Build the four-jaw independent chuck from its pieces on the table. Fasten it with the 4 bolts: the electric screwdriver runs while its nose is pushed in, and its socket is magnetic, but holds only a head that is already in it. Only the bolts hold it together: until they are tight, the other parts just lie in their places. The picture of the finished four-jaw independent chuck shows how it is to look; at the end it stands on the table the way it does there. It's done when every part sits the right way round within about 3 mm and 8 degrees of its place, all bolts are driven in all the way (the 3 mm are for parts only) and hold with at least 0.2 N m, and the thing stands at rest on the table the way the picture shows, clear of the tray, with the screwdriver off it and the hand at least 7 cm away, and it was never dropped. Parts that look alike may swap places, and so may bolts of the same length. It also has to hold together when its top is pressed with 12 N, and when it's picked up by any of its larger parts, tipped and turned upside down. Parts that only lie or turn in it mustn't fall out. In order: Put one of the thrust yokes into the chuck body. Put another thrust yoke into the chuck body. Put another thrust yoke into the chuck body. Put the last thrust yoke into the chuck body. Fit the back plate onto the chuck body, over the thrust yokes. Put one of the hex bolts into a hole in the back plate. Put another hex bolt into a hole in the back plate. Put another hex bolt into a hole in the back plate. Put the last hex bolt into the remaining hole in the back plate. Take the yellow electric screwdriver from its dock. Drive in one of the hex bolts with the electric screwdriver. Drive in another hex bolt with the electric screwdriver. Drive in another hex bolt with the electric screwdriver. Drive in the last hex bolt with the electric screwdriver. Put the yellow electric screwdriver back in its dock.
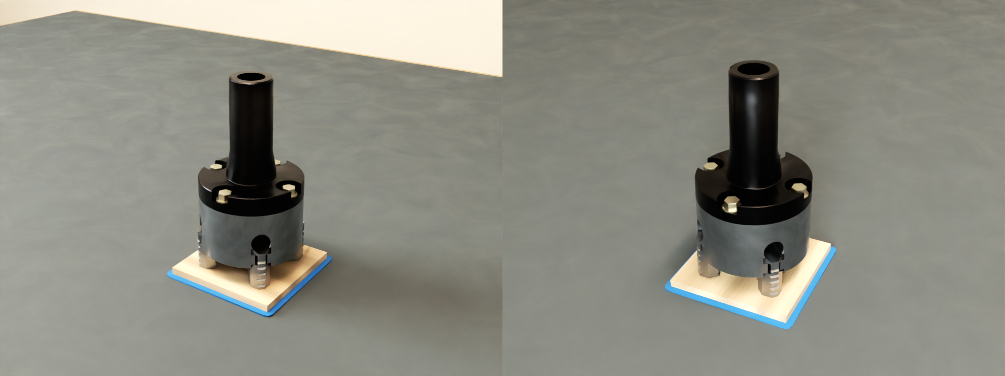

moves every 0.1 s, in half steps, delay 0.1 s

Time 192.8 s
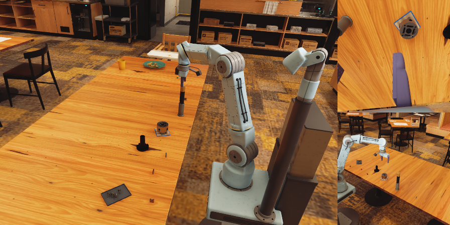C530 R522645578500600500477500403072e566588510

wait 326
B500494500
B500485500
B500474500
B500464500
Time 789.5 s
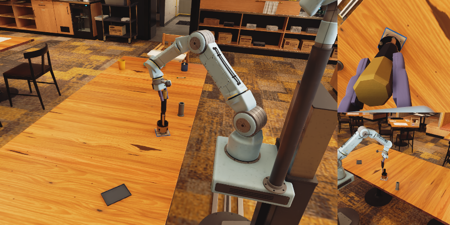C530 R496662564528593476434501425030e536571533

hold
hold
hold
hold
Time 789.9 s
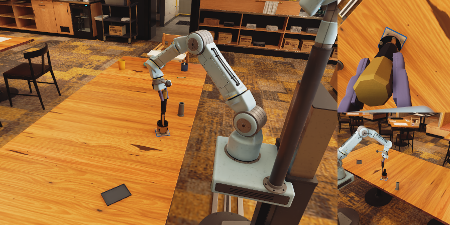C530 R496662564527593477434501425030e533571530

hold
hold
hold
hold
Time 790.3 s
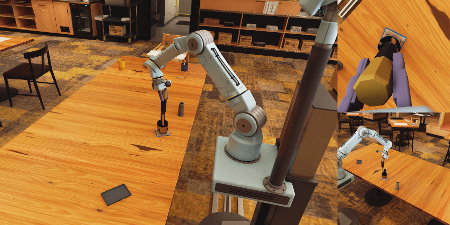C530 R496662564527593477434501425030e533571530

R498510495
hold
hold
R505512498
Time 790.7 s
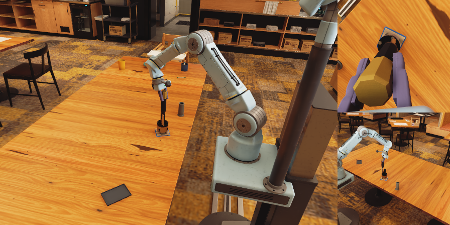C530 R496662564527594477434500425030e534571530

hold
hold
hold
hold
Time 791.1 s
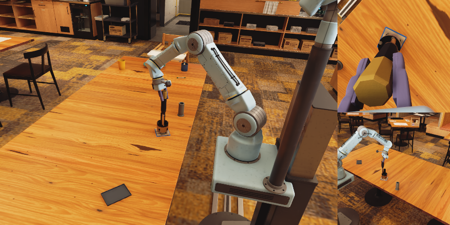C530 R496662564527593477434500425030e533571530

hold
hold
hold
R501510496
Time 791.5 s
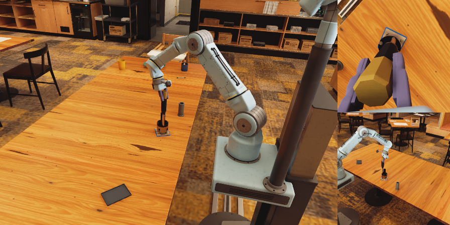C530 R496662564527593476434501425030e533571530

hold
R501512503
hold
hold
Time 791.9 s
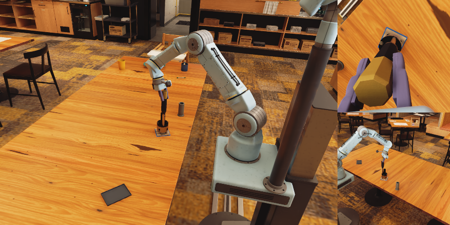C530 R496662564528593477434501425030e533571530

hold
hold
hold
hold
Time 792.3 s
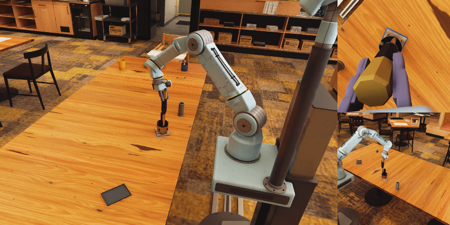C530 R496662564528593476434501425030e533571530

hold
hold
hold
R500510496
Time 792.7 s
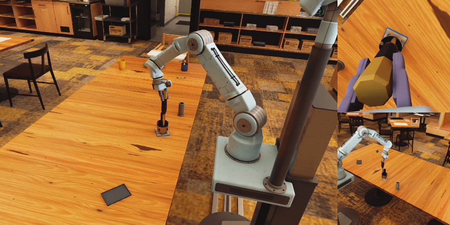C530 R496662564528593476434501425030e533571530

hold
hold
Re484506490
hold
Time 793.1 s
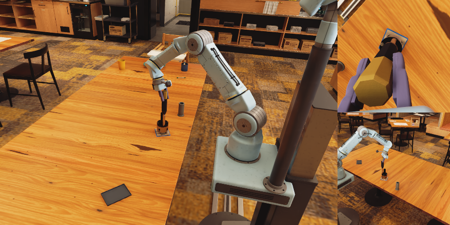C530 R496662563529593475434501425030e533571530

hold
hold
hold
R497512497
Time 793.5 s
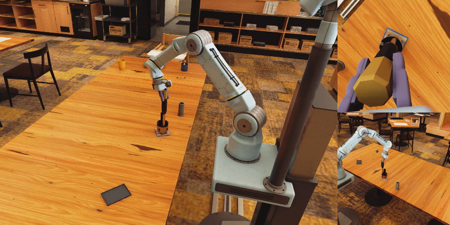C530 R496662563529593476434501425030e532571529

hold
hold
R501510496
hold
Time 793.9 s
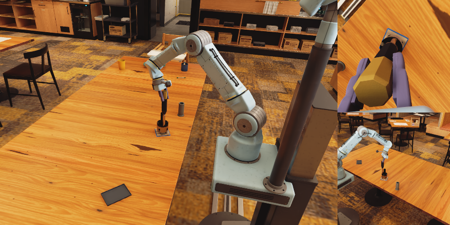C530 R496662563529593476434501425030e531572529

R501512503
hold
hold
hold
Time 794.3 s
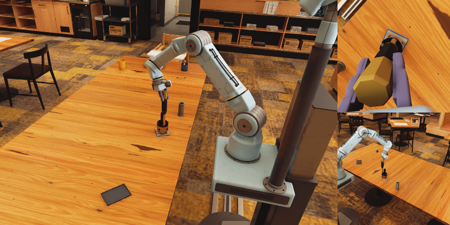C530 R496662563529592475434501425030e531572529

hold
R505510498
R500510496
hold
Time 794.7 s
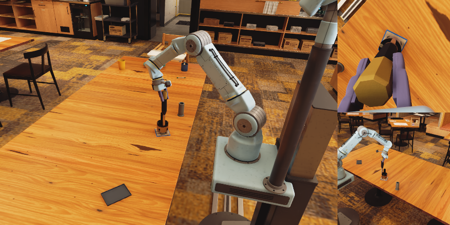C530 R496662563528593475434500425030e531572529

R505512504
hold
hold
hold
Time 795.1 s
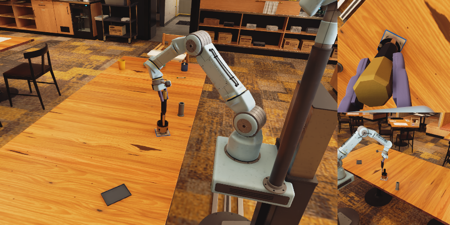C530 R495662563527593475434499425030e531572529

hold
hold
hold
hold
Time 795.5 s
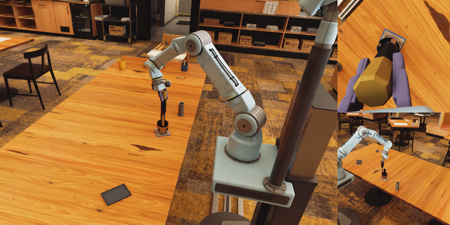C530 R495662563527593476434499425030e532572529

hold
hold
R499512502
hold
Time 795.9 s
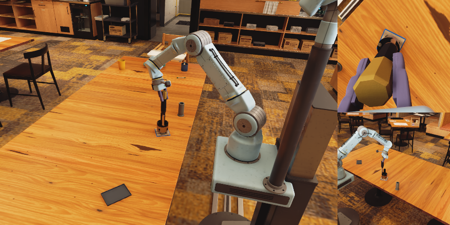C530 R495663563527593476434499425030e532572529

hold
hold
hold
hold
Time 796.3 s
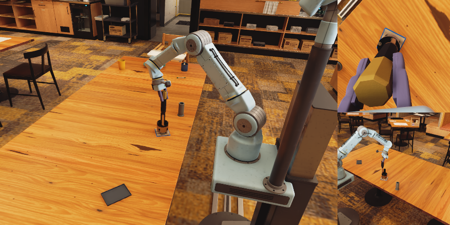C530 R496663564527593476434500425030e532572529

hold
hold
hold
hold
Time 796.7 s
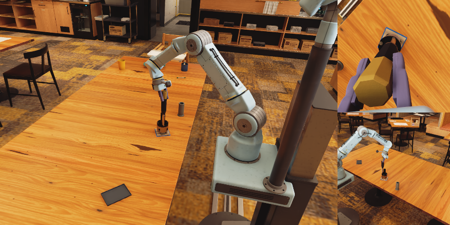C530 R496663564528593477434501425030e532571529

hold
hold
hold
hold
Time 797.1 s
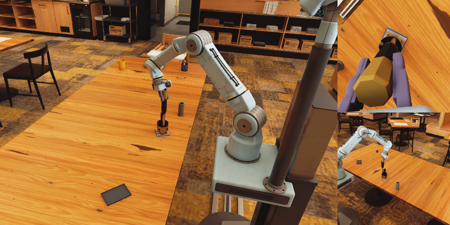C530 R496663564528593476434501425030e532571529

hold
hold
hold
hold
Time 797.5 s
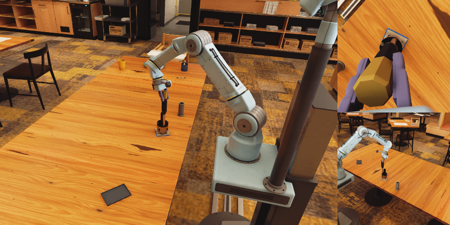C530 R496663563529593475434501425030e532572529

hold
hold
hold
hold
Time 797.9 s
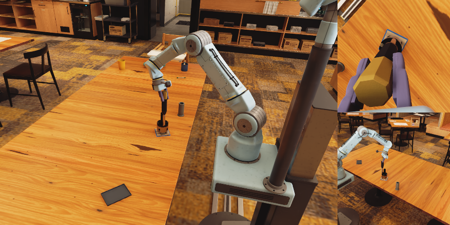C530 R496663563529592475434500425030e531572529

hold
hold
hold
hold
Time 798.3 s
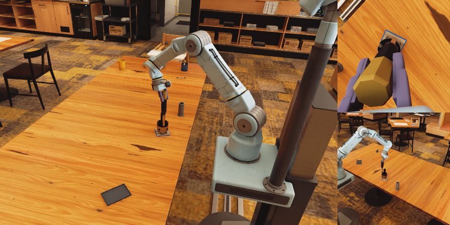C530 R495663563528593475434499425030e531572529

hold
hold
R499512497
hold
